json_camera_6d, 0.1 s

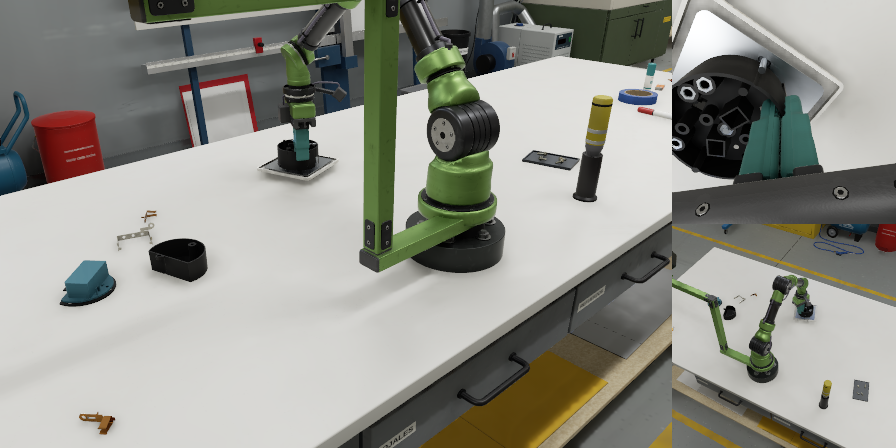R -76 -157 1335, 1 90 44, 25 42 -87, 6. Camera 1269, -2 -90 -44
{"arm": {"position": [-0.076, -0.157, 1.335], "rotation": [0.967, -0.125, 0.223, 0.255, 0.423, -0.870], "gripper": 0.006}}

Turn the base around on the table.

{"arm": {"position": [-0.076, -0.160, 1.334], "rotation": [0.965, -0.128, 0.228, 0.261, 0.423, -0.868], "gripper": 0.000}}
